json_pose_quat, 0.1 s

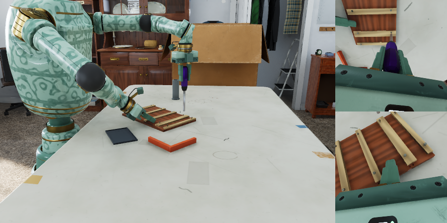R 445 -11 24, 69 41 -60, 51 -86 0, 0. L 580 80 197, 0 0 -100, 81 58 0, 27. Base. Camera 684 -1241 458, -13 94 -30, 99 13 -1
{"right": {"position": [0.445, -0.011, 0.024], "rotation": [0.118, -0.863, -0.236, -0.431], "gripper": 0.000}, "left": {"position": [0.580, 0.080, 0.197], "rotation": [0.000, -0.457, -0.889, 0.003], "gripper": 0.027}, "base": [0.000, 0.000, 0.000]}

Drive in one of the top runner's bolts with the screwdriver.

{"right": {"position": [0.444, -0.013, 0.016], "rotation": [0.115, -0.868, -0.236, -0.421]}, "left": {"position": [0.581, 0.080, 0.197], "rotation": [0.001, -0.457, -0.889, 0.003], "gripper": 0.000}}
